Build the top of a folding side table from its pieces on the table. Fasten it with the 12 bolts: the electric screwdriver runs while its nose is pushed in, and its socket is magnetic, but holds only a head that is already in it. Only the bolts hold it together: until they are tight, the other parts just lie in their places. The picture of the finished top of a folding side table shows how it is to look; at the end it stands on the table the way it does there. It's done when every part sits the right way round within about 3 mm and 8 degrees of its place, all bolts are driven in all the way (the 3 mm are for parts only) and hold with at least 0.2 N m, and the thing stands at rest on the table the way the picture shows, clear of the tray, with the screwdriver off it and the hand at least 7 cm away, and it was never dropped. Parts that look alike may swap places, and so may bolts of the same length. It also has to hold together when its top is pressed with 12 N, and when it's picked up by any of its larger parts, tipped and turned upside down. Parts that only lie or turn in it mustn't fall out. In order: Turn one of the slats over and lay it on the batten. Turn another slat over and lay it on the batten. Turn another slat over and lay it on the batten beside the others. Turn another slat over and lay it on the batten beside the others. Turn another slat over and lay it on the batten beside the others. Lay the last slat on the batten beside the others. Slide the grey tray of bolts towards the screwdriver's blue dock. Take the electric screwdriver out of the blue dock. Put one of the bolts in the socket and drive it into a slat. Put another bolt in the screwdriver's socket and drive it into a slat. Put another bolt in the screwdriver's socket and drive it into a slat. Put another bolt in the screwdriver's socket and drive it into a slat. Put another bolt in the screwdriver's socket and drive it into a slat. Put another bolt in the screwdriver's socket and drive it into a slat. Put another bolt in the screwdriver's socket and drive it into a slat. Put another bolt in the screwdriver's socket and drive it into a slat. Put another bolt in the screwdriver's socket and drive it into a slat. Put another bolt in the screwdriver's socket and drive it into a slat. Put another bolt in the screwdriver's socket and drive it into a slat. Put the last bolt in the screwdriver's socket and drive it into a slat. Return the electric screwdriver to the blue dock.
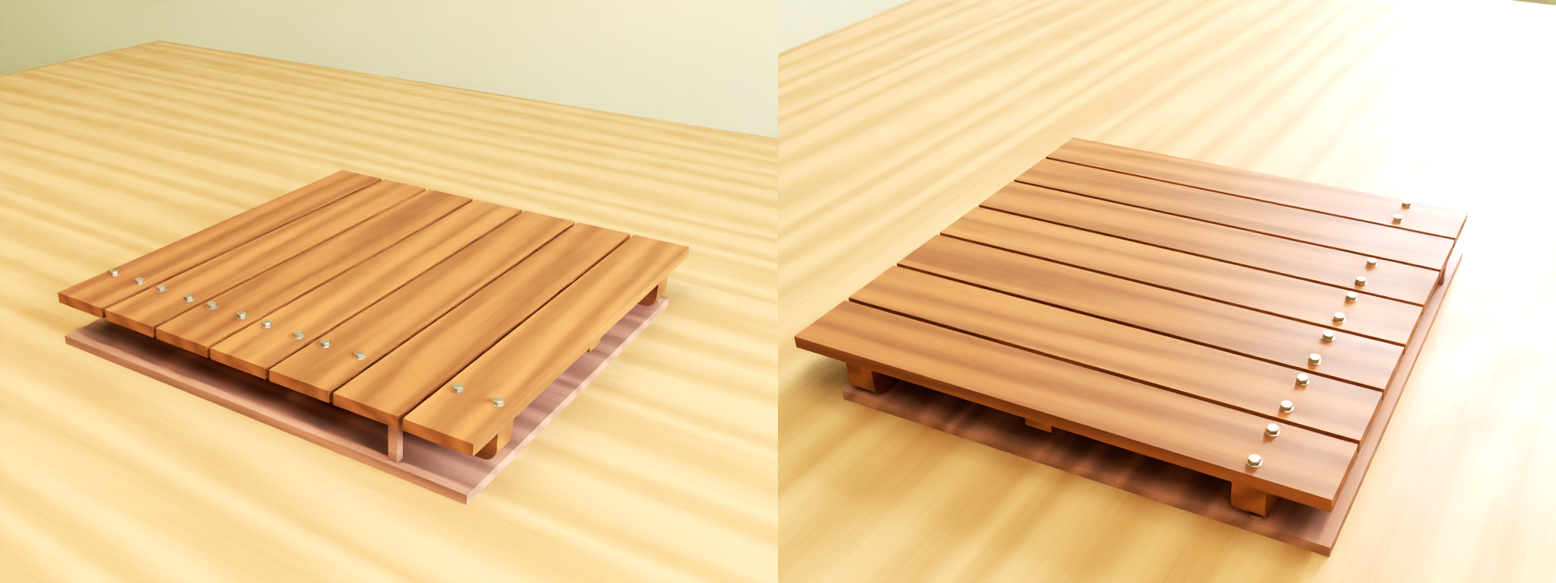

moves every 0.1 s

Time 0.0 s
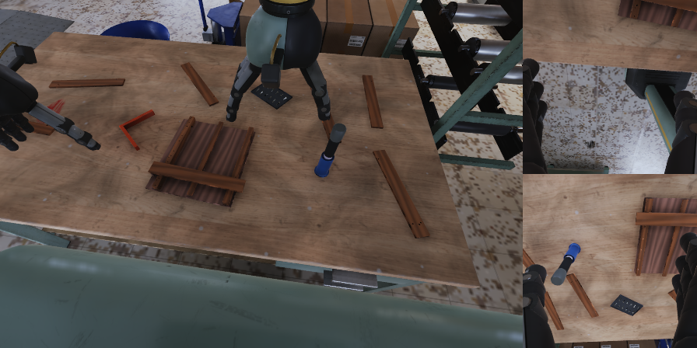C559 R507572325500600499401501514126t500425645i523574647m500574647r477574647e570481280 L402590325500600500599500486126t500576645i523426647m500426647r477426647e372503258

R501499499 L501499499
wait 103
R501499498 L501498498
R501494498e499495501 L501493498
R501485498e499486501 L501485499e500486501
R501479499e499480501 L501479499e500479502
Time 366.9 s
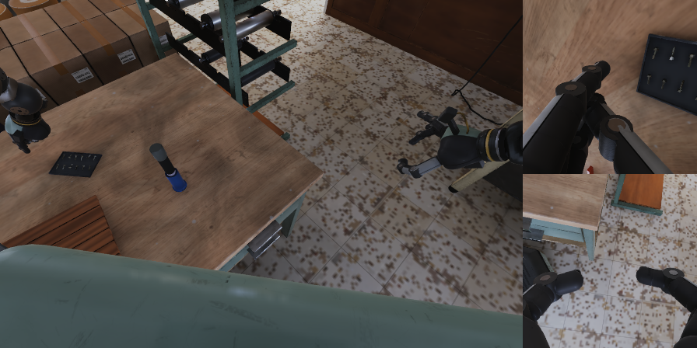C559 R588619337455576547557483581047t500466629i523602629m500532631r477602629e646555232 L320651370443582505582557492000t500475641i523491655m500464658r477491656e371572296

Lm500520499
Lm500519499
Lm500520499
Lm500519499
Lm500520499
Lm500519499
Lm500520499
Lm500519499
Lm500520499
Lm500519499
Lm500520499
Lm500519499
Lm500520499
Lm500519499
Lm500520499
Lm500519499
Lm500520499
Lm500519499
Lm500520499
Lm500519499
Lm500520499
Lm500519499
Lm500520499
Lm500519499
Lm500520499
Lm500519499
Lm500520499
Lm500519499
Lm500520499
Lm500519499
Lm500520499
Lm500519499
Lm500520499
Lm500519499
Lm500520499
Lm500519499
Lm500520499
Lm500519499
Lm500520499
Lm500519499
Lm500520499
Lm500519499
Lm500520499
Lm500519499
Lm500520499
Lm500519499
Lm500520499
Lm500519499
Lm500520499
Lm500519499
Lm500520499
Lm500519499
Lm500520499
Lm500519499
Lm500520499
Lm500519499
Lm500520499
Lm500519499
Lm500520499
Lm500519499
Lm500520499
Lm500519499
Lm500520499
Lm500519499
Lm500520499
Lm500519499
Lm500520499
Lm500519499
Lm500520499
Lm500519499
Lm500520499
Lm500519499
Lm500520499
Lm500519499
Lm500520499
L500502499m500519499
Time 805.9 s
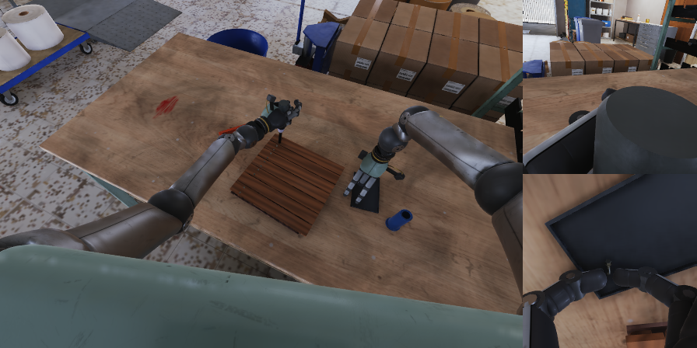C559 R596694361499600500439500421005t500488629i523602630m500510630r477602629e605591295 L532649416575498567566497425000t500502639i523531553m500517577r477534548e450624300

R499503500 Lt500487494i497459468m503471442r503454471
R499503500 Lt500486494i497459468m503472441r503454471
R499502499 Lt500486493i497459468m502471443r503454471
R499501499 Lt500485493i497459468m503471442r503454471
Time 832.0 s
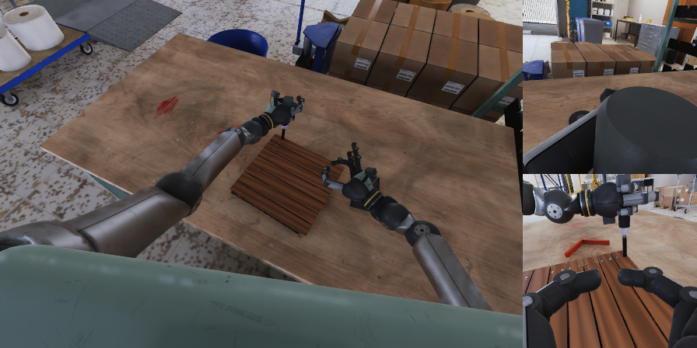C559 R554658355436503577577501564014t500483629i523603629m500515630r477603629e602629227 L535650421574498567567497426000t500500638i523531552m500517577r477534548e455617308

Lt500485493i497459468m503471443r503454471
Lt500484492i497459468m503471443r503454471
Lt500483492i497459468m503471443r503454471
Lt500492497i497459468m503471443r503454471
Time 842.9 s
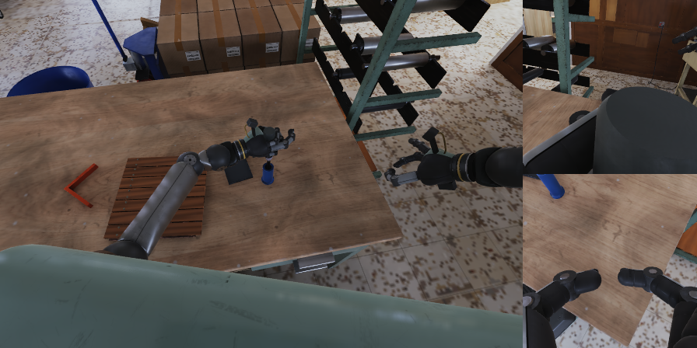C559 R588637337455576547574502567014t500483629i523603629m500515630r477603629e639588231 L523639372593495538537497407000t500501638i523532552m500517577r477534548e426635275

L499522499t500487495i497458468m503472444r503454471
L499520499t500487494i497458468m503472444r503454471
L499516500t500486494i497458468m503472444r503454471
L499511499t500486494i497458468m503472444r503454471
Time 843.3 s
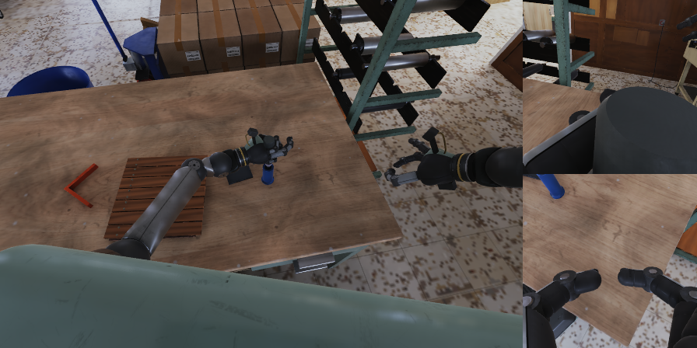C559 R588637337455576547574502567014t500483629i523603629m500515630r477603629e639588231 L523649372593495538537497407000t500500638i523532552m500517577r477534548e427635276

L499506499t500485493i497458468m503473444r503454471
L499502499t500485493i497458468m503474442r503454471
Lt500493497i497458468m503472444r503454471
Lt500496499i497458468m503473444r503454471
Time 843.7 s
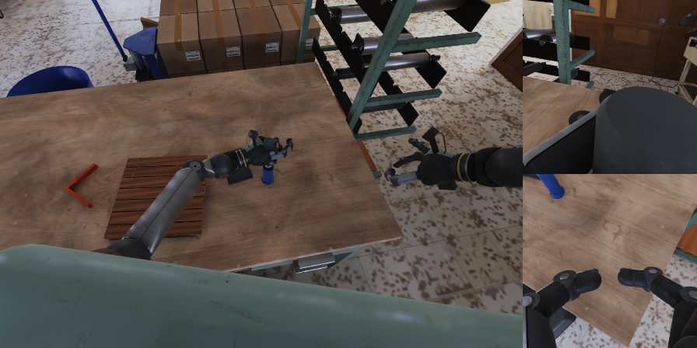C559 R588637337455576547574502567014t500483629i523603629m500515630r477603629e639588231 L523651372593495538537498407000t500500638i523532552m500517577r477534548e427635276

Lt500497499i497458468m503474442r503454471
Lt500492497i497458468m503472444r503454471
Lt500490496i497458468m503472444r503454471
L499500499t500489495i497458468m503472444r503454471
L499502499t500488495i497458468m503472444r503454471
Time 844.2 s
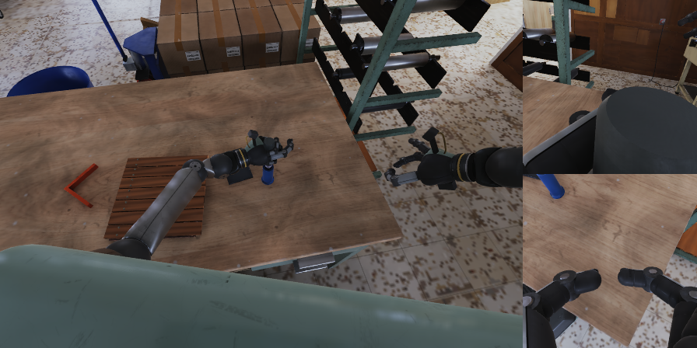C559 R588637337455576547574502567014t500483629i523603629m500515630r477603629e639588231 L523651372593495538538497407000t500502639i523532552m500517577r477534548e427635276

L499502500t500487495i497458468m503472444r503454471
L499502500t500487494i497458468m503472444r503454471
Lt500486494i497458468m503473444r503454471
L499501499i497458468m503473444r503454471
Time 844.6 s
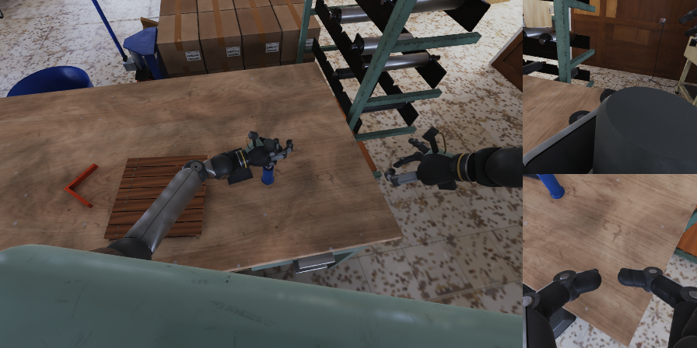C559 R588637337455576547574502567014t500483629i523603629m500515630r477603629e639588231 L523652372593495538537497407000t500500638i523532552m500517577r477534548e427635277

Lt500485493i497458468m503474442r503454471
L499501499t500485493i497458468m503472444r503454471
L499501499t500489495i497458468m503473444r503454471
L499501499t500496498i497458468m503474442r503454471
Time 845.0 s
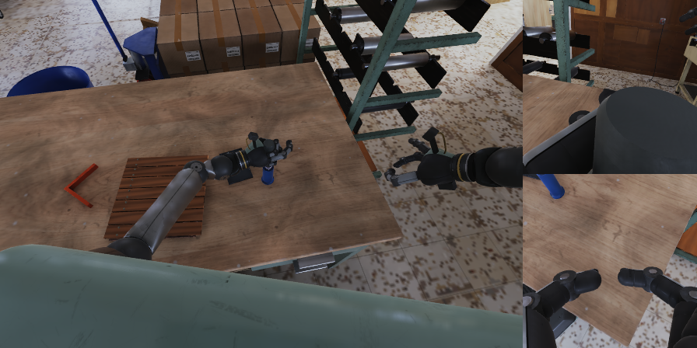C559 R588637337455576547574502567014t500483629i523603629m500515630r477603629e639588231 L523653372593495538537497407000t500499638i523532552m500517577r477534548e427635277

Lt500497499i497458468m503472444r503454471
L498500499i497458468m503473444r503454471
L498501499t500494498i497458468m503472444r503454471
L499501499t500492497i497458468m503472444r503454471
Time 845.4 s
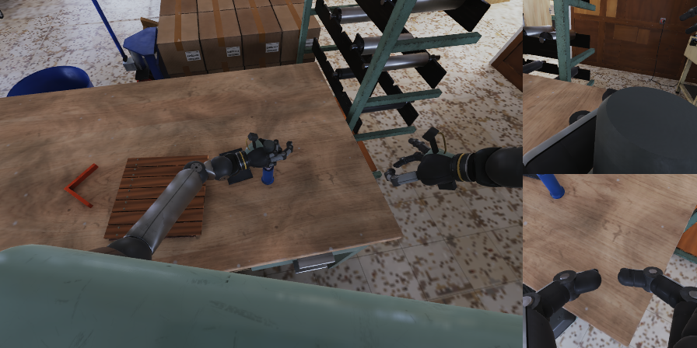C559 R588637337455576547574502567014t500483629i523603629m500515630r477603629e639588231 L523654372593495538538497407000t500502639i523532552m500517577r477534548e427635277

L499500499t500491497i497458468m503472444r503454471
L499500499t500490496i497458468m503472444r503454471
L499501499t500489496i497458468m503472444r503454471
Lt500488495i497458468m503472444r503454471
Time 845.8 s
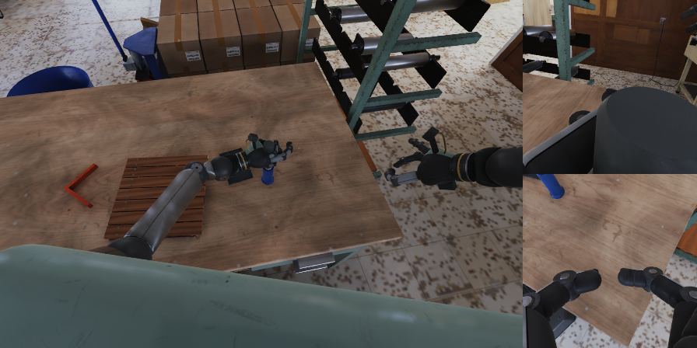C559 R588637337455576547574502567014t500483629i523603629m500515630r477603629e639588231 L523655372593495538537498407000t500501639i523532552m500517577r477534548e428635277

L499500498t500488495i497458468m503472444r503454471
L499501498t500487495i497458468m503473444r503454471
L499498499t500486494i497458468m503473444r503454471
Li497458468m503474442r503454471
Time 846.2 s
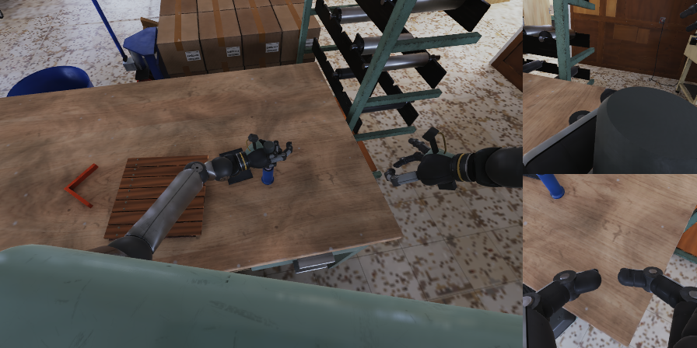C559 R588637337455576547574502567014t500483629i523603629m500515630r477603629e639588231 L523655372593496537537498407000t500500638i523532552m500517577r477534548e428635278

Lt500485493i497458468m503474442r503454471
Lt500488494i497458468m503472444r503454471
L499499499t500494498i497458468m503473444r503454471
Lt500496499i497458468m503474442r503454471
Li497458468m503472444r503454471
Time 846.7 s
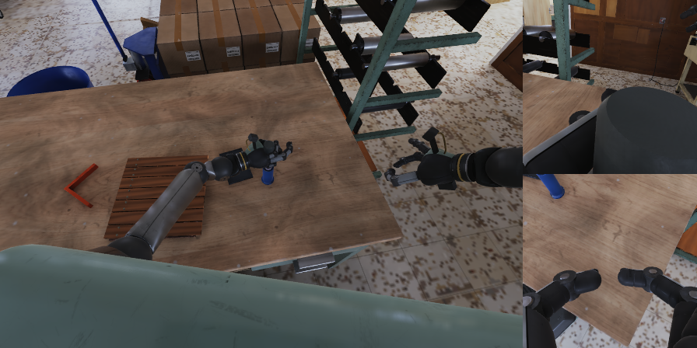C559 R588637337455576547574502567014t500483629i523603629m500515630r477603629e639588231 L523655372593495537537498407000t500502639i523532552m500517577r477534548e428635278

Lt500494498i497458468m503472444r503454471
Lt500492497i497458468m503472444r503454471
L499499499500500500500t500492497i500480472m500492446r500476473
Lt500502502i500495481m500503457r500491485
Lt500521510i500511521m500525491r500510524
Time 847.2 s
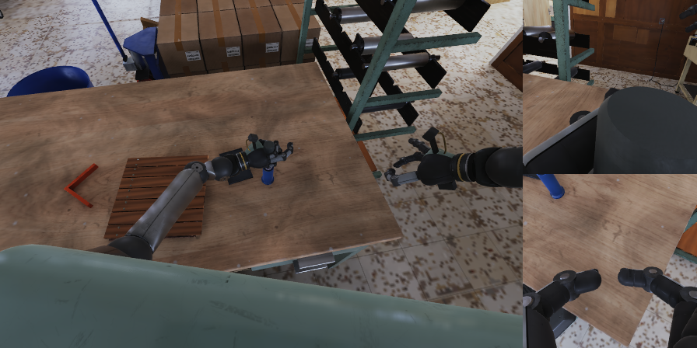C559 R588637337455576547574502567014t500483629i523603629m500515630r477603629e639588231 L523655372593495537537498407000t500507641i523533553m500518577r477536549e428635278

Lt500555510i500494570m500512541r500492573
Lt500554505i500439597m500462573r500440600
Lt500539499i500393577m500408569r500382577
Lt500524494m500408543
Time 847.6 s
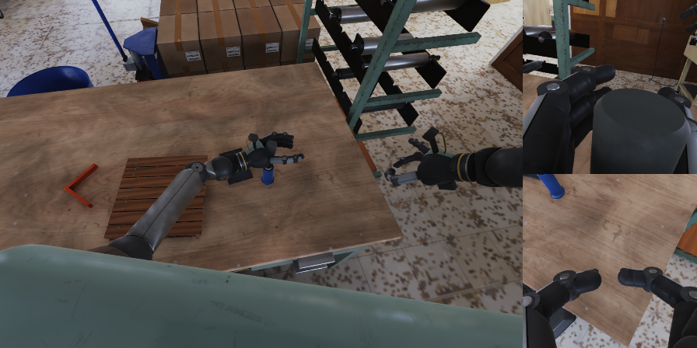C559 R588637337455576547574502567014t500483629i523603629m500515630r477603629e639588232 L523655372593495537537498407072t500563650i523474653m500473653r477471654e428635278

Lt500515495i500440503m500439505r500431500
Lt500510496i500476496m500477496
Li500483495m500484495r500492496
L497499498
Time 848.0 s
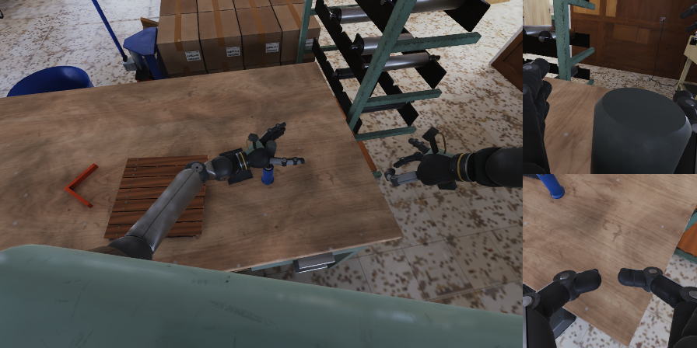C559 R588637337455576547574502567014t500483629i523603629m500515630r477603629e639588232 L523655372593496537537498407124t500575645i523434650m500433649r477428647e428635278

L493499496t500502499r500498499
L485499493t500501500m500497499
L475498490500500501500
L465498486
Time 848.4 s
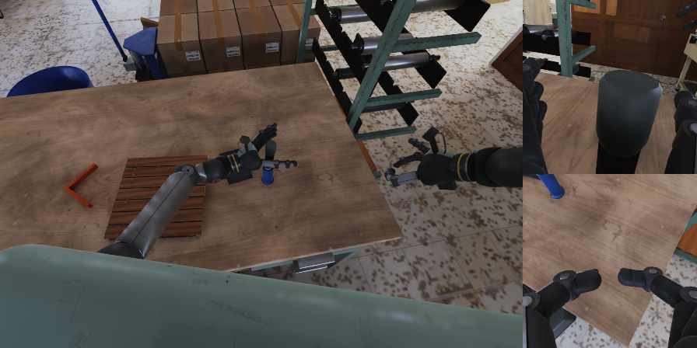C559 R588637337455576547574502567014t500483629i523603629m500515630r477603629e639588231 L515655369593497538538498407126t500576645i523427647m500426647r477426646e423635274

L458499482501500502500
L454497481501500502500
L454494480500500502500
L461488482
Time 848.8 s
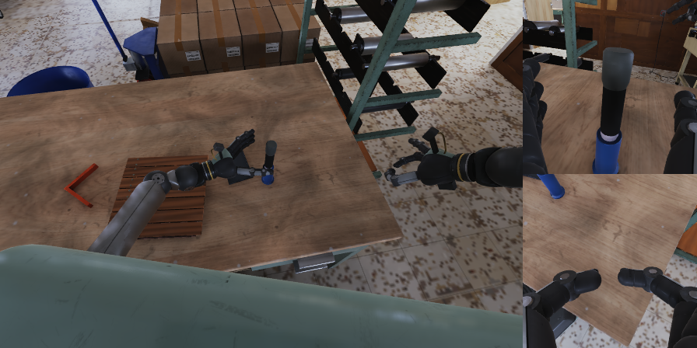C559 R588636337455576547574502567014t500483629i523603629m500515630r477603629e639588232 L498654362593500538538499407126t500576645i523426647m500426647r477426646e410633264

L470480487
L479477491501501500500
L485479494
L489483495
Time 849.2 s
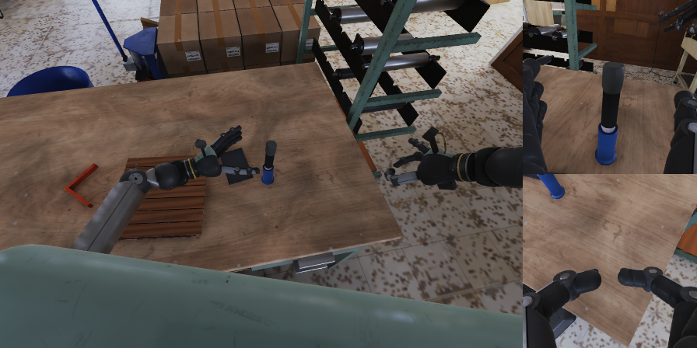C559 R588637337455576547574502567014t500483629i523603629m500515630r477603629e639588232 L488644358593500537537500407126t500576645i523426647m500426647r477426646e402631258

L492488496
L495493497
hold
hold
hold
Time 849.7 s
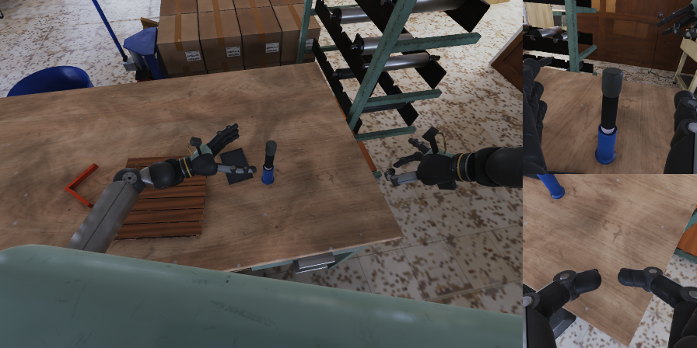C559 R588637337455576547574502567014t500483629i523603629m500515630r477603629e639588232 L486642357593500537537500407126t500576645i523426647m500426647r477426646e401630257

hold
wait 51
Rt500498500m500502500 L499497499
L497493500
Rt500497500m500503500 L495485501
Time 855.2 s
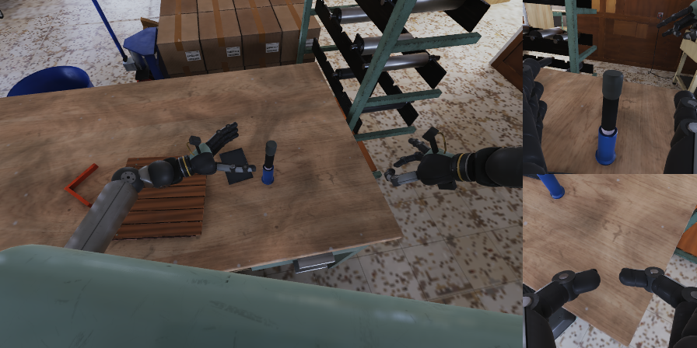C559 R588637337455576547574502567017t500482629i523603629m500516630r477603629e639588232 L486640357593500537537500407126t500576645i523426647m500426647r477426646e400630257

Rt500496500m500504500 L491475501
Rt500498500m500503500 L488466502
Rt500495500m500505500 L486460503
Rt500498500m500502500 L486459503
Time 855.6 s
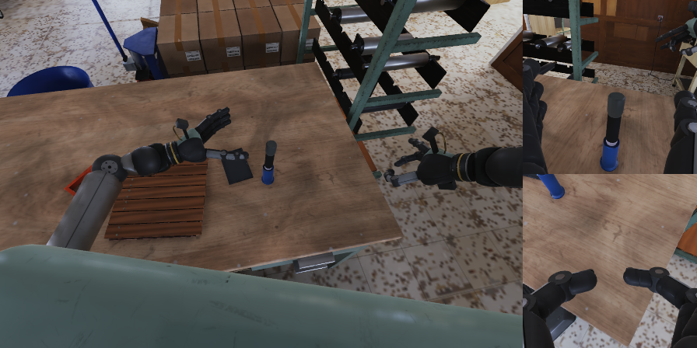C559 R588637337455576547574502567025t500478629i523603629m500521630r477603629e639588232 L481625359593500537537500407126t500576645i523426647m500426647r477426646e397628258

Rt500495500m500505500 L487462503
Rt500498500m500501500 L489467502
Rt500495500m500504500 L490474502
Rt500498500m500501500 L493482501
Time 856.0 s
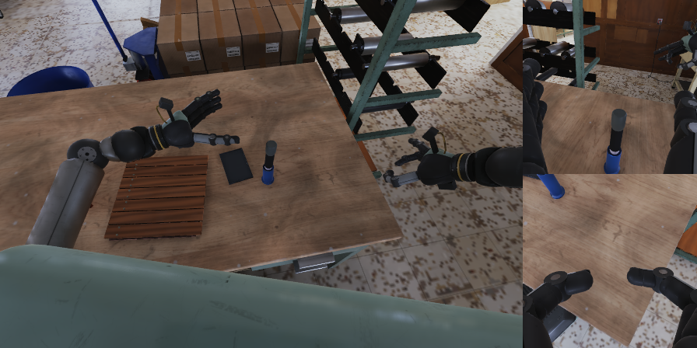C559 R588637337455576547574502567031t500475629i523603629m500524630r477603629e639588232 L476612360593500537537500407126t500576645i523426647m500426647r477426646e393625260

Rt500495500m500505500 L496487500
Rt500493500m500507500 L497493500
Rt500493500m500507500 L498497499
Rt500494501
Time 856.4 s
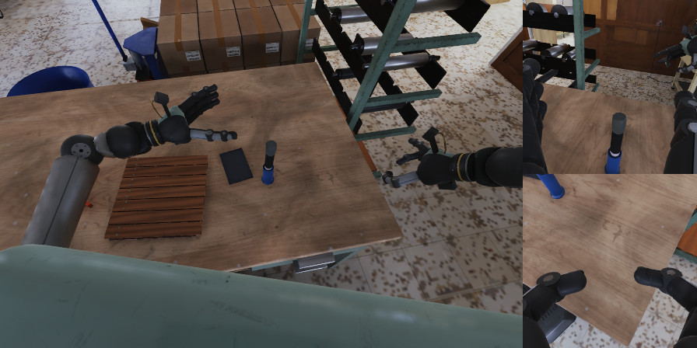C559 R588637337455576547574502567042t500469628i523603629m500530631r477603629e639588232 L475610360593500537537500407126t500576645i523426647m500426647r477426646e392624261

Rt500497501
hold
hold
hold
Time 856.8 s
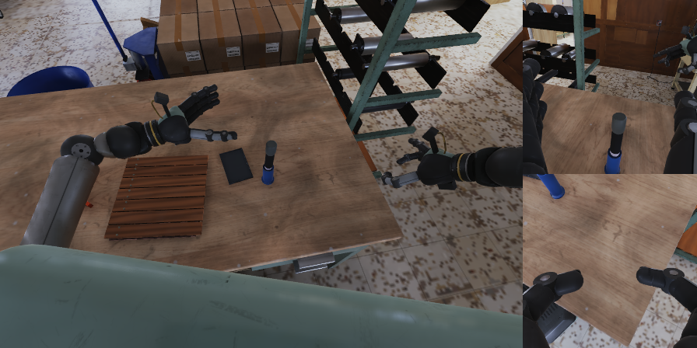C559 R588637337455576547574502567047t500466629i523603629m500532631r477603629e639588232 L475610360593500537537500407126t500576645i523426647m500426647r477426646e392624261

hold
hold
hold
hold
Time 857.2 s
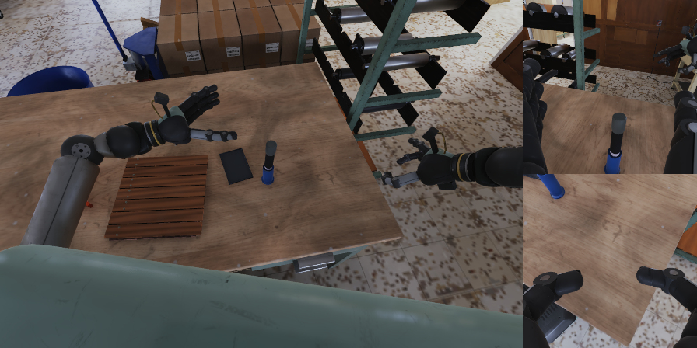C559 R588637337455576547574502567048t500466629i523603629m500532631r477603629e639588232 L475610360593500537537500407126t500576645i523426647m500426647r477426646e392624261

done
